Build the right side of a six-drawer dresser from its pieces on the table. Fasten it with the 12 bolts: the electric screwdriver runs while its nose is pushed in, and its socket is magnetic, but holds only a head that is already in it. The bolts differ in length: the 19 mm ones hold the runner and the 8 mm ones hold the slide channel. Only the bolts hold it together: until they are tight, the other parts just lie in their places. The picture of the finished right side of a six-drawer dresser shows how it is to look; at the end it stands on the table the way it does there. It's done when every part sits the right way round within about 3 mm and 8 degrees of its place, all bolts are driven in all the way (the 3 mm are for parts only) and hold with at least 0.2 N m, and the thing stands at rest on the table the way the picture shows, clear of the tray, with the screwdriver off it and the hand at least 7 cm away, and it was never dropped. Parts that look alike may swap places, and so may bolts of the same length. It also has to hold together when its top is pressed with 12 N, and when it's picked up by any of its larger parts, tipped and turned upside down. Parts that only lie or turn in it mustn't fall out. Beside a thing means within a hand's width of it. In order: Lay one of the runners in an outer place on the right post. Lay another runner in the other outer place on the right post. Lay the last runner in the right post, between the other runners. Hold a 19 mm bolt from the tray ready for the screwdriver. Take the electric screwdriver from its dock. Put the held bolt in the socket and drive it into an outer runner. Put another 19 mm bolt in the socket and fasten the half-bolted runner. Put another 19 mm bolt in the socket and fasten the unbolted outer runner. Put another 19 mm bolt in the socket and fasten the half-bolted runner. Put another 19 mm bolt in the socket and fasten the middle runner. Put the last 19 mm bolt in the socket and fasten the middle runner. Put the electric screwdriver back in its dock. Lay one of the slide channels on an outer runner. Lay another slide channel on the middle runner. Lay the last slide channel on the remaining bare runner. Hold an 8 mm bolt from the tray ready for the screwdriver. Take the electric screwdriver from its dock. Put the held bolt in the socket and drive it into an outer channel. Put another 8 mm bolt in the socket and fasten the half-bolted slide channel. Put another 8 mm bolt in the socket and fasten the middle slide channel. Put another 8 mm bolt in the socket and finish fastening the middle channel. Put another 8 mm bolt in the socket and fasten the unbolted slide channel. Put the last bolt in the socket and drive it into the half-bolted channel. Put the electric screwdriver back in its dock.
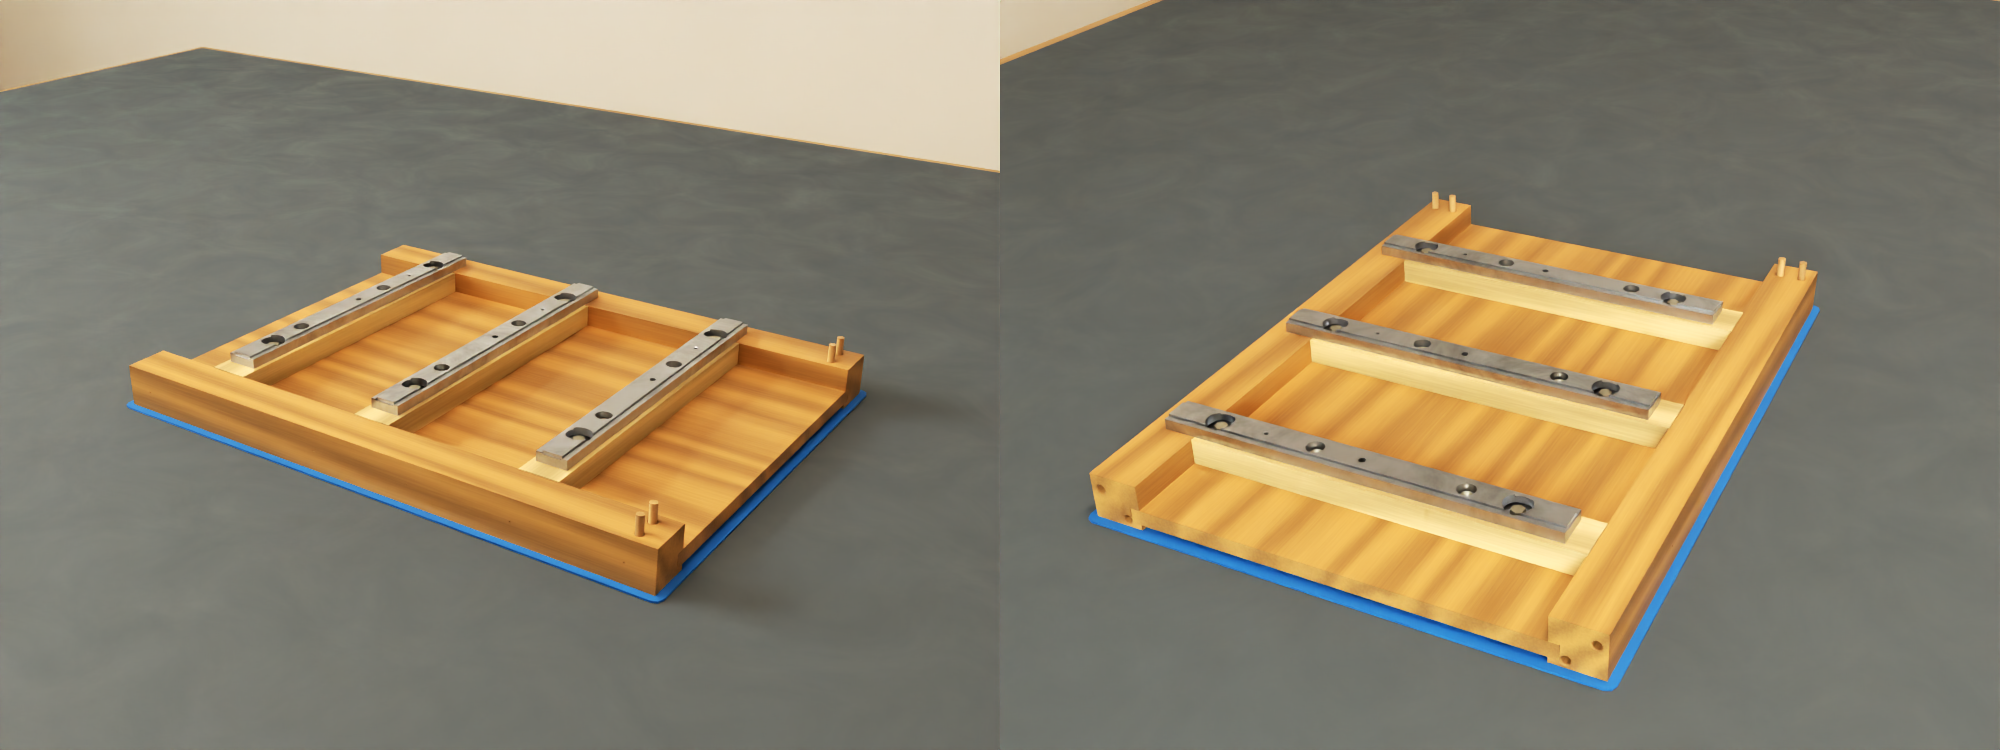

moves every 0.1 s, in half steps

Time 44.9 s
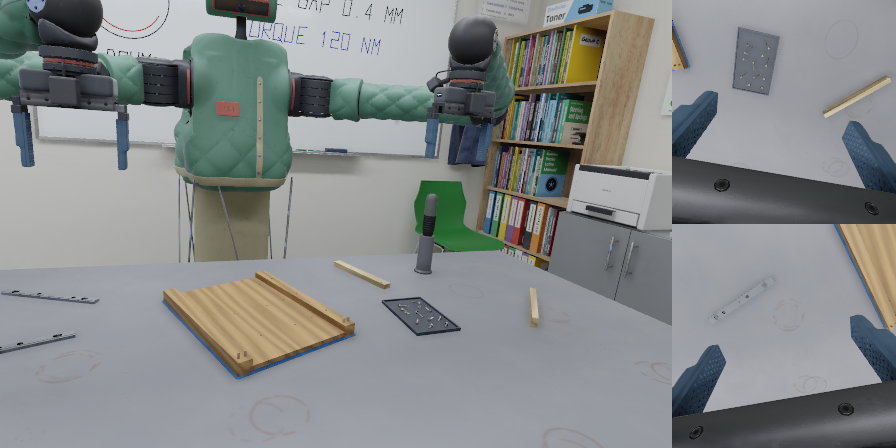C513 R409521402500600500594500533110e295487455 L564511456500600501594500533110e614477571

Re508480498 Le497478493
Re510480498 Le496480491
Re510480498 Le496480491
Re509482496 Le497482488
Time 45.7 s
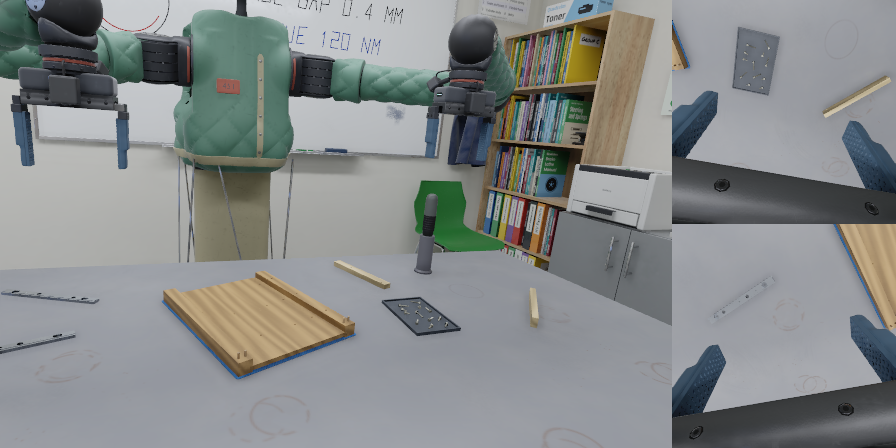C513 R409521402500600500594500533110e295478456 L564511456500600501594500533110e614467572

L499496503
Re512488497 Le496486486
hold
hold
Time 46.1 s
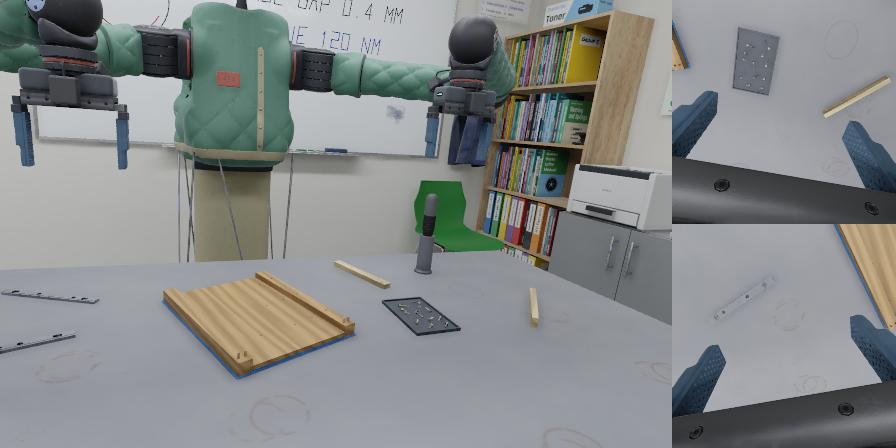C513 R409521402500600500594500533110e294475456 L564511456500600501594500533110e614464572

R499498503e513498494 Le496498486
hold
hold
hold
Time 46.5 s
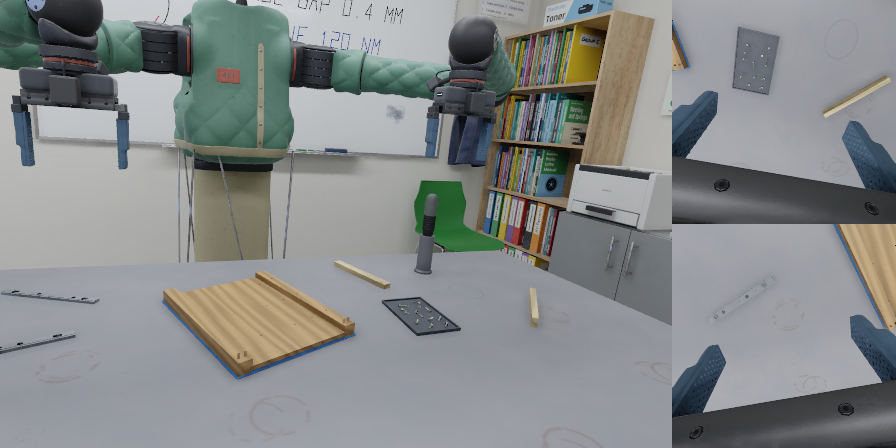C513 R409521402500600500594500533110e294474456 L564512456500600501594500533110e614463573

hold
hold
hold
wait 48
R493498503500502500496 L503500501500502500493
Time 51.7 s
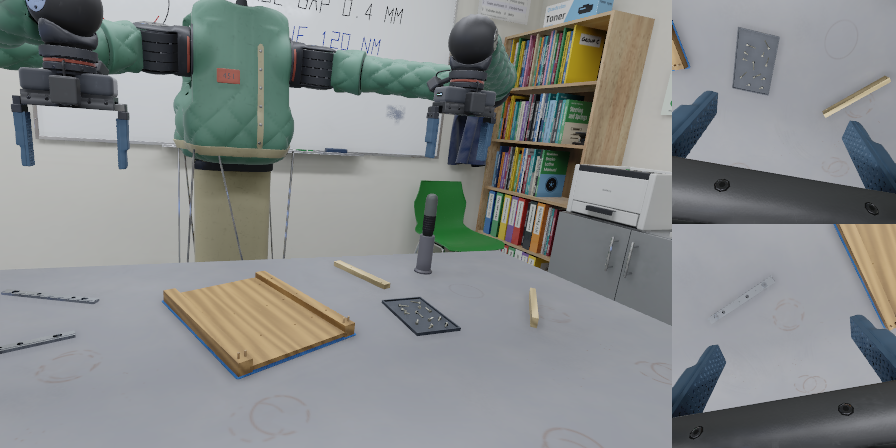C513 R409521402500600500594500533110e294474456 L564511456500600501594500533110e614463573

R469506506500510500500 L520518499500508500500
R442516512500518500489 L537538498500516500483
R417528517500526500500 L552554497500524500500
R406536521499530498493 L563564497499528498489
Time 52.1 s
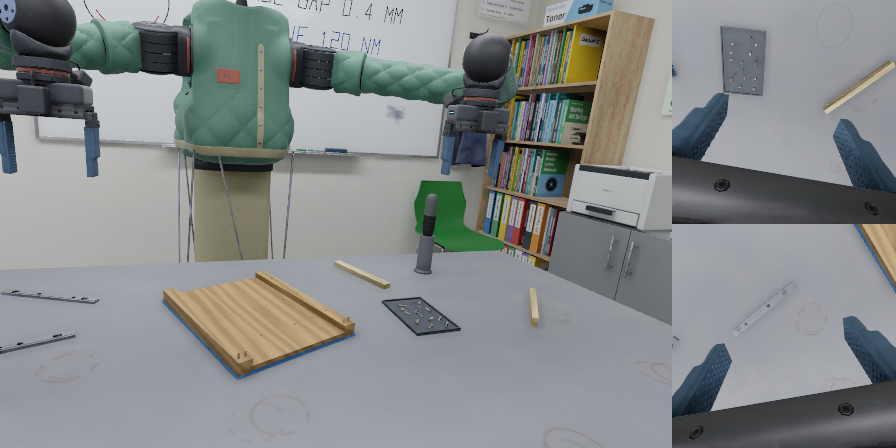C513 R396526405500600500598500518092e286474463 L573521455499600501598500520084e614466575

R402538522500532500500 L566570495497530499500
R400536523500532500494 L570574493500530500489e496520495
R399536521500532500500 L574574492500530500500
R403536520500532500493 L569568492497528499490
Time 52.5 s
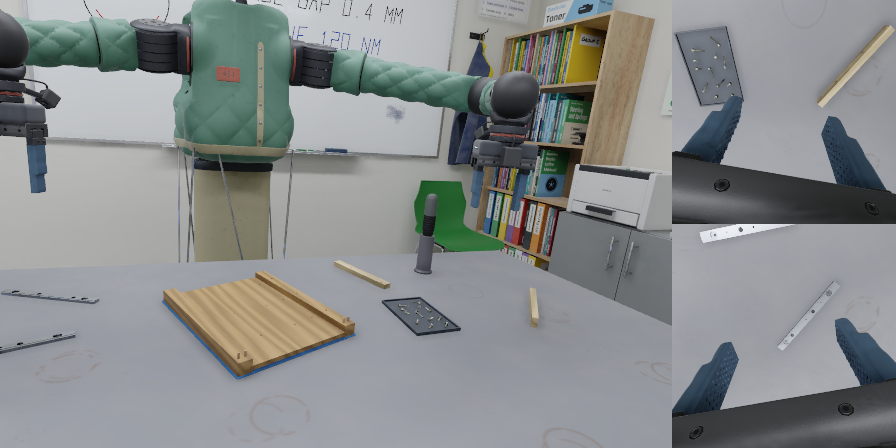C513 R375534409500600500600500495079e270472477 L588537453499600501600501498062e614470577

R398540518500532500500 L571572495499530498500
R399534515500532500493 L571568495499530498489
R399532515500532500500 L570570493500530500500
R399534517500532500494 L570572493498530501490
